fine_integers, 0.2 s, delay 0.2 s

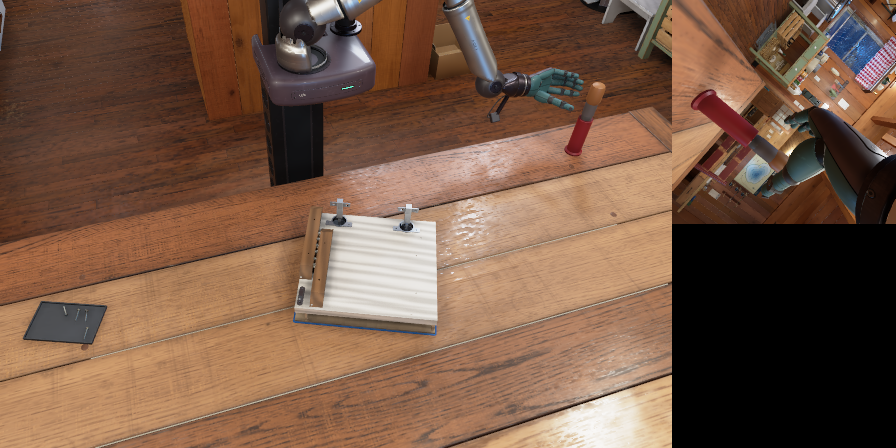R 312 673 161, 71 70 -7, -70 69 -18, 96, tips 15 -12 123, 21 105 124, 4 107 125, -13 106 121, -28 101 104. Base. Camera 1362 -338 1087, -64 21 -74, 31 95 1
31238,67328,16061,-7620,14718,4544,9600,1473,-1223,12298,2103,10538,12433,384,10656,12520,-1283,10637,12144,-2754,10122,10393,0,0,0

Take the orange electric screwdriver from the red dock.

33009,69076,15930,-7640,14707,4571,9600,1466,-1194,12315,2103,10621,12401,392,10571,12498,-1280,10652,12140,-2795,10402,10207,0,1,0
